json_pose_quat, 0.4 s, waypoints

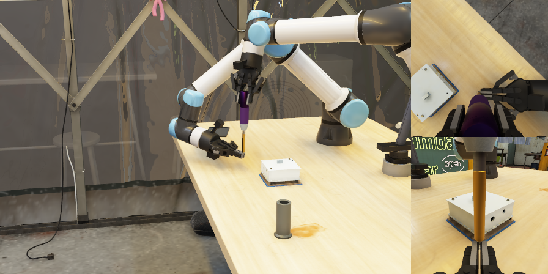R 546 -136 64, -69 69 -20, 71 71 0, 1. L 527 -118 271, 22 20 -95, 71 -70 2, 32. Camera 979 1712 656, -16 -95 -27, -99 17 -1
{"right": {"position": [0.546, -0.136, 0.064], "rotation": [0.585, -0.294, -0.716, -0.243], "gripper": 0.001}, "left": {"position": [0.527, -0.118, 0.271], "rotation": [0.052, -0.912, -0.381, -0.144], "gripper": 0.032}}

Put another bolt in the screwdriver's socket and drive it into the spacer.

{"right": {"rotation": [0.586, -0.295, -0.715, -0.243], "gripper": 0.000}, "left": {"position": [0.529, -0.120, 0.271], "rotation": [0.053, -0.912, -0.381, -0.141], "gripper": 0.022}}
